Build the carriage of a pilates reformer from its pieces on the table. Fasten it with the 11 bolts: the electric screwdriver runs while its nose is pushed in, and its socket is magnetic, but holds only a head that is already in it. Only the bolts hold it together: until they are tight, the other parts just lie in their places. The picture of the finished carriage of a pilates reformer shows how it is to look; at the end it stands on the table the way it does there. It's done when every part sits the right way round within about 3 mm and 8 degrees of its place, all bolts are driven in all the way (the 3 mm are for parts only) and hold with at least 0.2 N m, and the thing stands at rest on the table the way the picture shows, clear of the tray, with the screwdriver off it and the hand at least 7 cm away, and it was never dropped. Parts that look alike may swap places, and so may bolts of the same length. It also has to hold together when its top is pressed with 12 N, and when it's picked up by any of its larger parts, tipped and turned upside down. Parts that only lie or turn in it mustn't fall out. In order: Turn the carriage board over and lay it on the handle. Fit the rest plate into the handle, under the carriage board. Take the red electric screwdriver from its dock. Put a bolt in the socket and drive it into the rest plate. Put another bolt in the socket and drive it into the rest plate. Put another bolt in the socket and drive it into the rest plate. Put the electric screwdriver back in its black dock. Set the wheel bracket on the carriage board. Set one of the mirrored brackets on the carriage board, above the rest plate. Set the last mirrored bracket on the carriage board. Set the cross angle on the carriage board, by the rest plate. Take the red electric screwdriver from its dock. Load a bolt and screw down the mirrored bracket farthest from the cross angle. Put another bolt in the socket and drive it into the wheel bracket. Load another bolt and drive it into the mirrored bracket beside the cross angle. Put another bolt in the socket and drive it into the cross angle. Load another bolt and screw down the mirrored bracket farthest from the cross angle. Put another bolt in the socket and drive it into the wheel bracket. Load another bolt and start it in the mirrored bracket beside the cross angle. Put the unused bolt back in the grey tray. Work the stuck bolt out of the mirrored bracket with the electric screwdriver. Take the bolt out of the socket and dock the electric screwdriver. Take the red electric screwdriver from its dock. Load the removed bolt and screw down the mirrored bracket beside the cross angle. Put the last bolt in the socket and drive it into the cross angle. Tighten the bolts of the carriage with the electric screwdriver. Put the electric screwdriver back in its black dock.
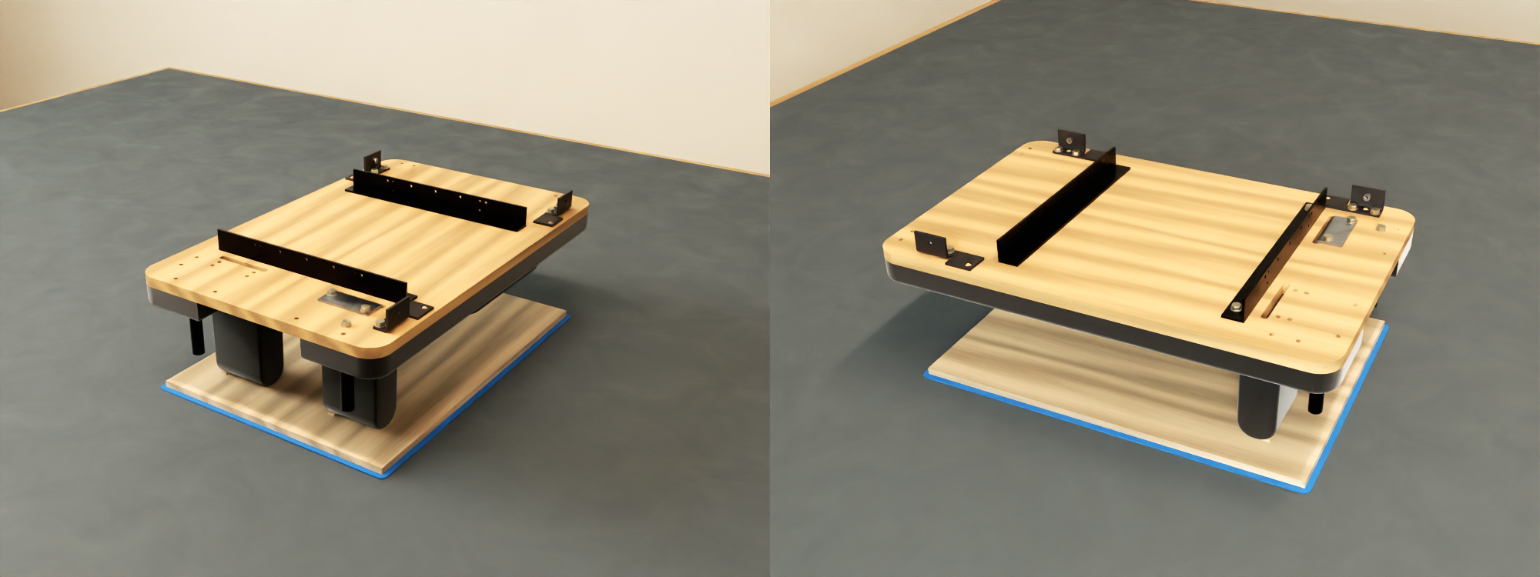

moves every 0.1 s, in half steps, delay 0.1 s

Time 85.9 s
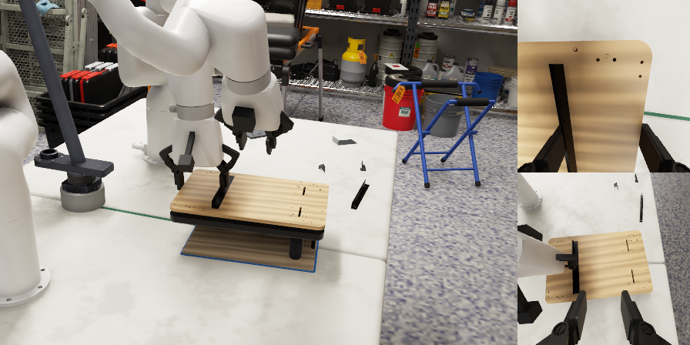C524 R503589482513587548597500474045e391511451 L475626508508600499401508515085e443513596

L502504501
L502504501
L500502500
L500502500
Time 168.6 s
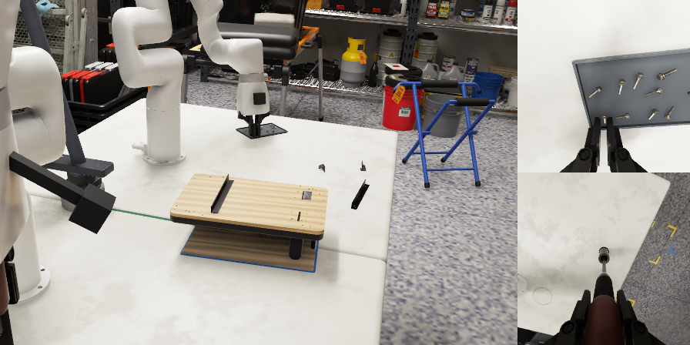C524 R446574340500600500508500400034e403513438 L503647663510598482588500548008e433516637

hold
hold
hold
hold
hold
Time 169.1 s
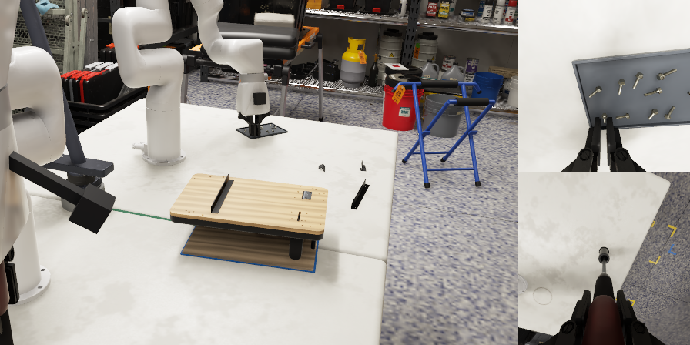C524 R446574340500600500508500400034e403513438 L503647663510598482588500548003e433516637

L498500496
hold
L499504497
L500504500
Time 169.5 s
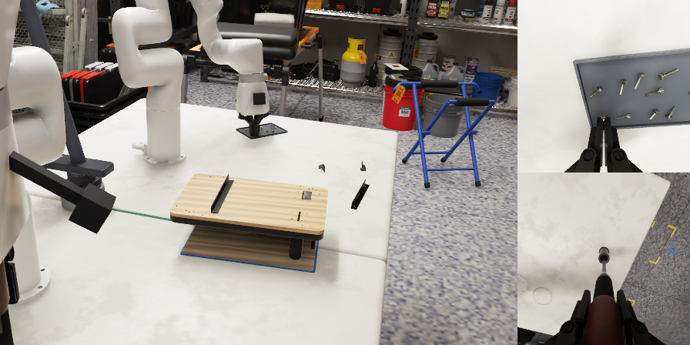C524 R446574340500600500508500400034e403513438 L503647663510598482588500548002e433516637

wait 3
L500502500
L500498500
L500490500
L500480500
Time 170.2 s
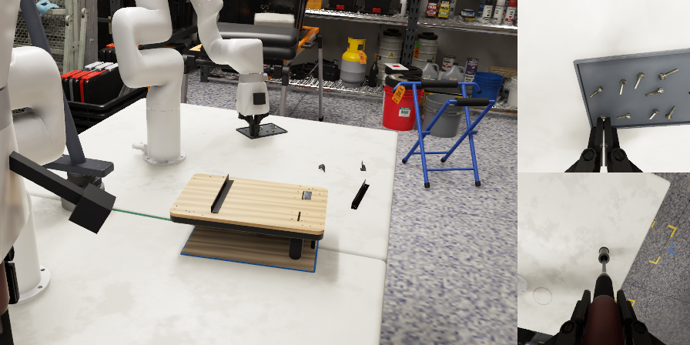C524 R446574340500600500508500400034e403513438 L503646663510598482588500548002e432516636

L500476500
L499478502
L501484503
hold
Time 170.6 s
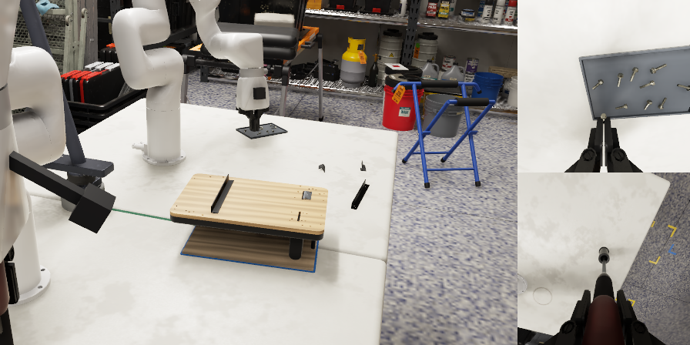C524 R446574340500600500508500400034e403513438 L503642663510598482588500548002e429515633

hold
hold
hold
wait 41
R501498505 L501498498
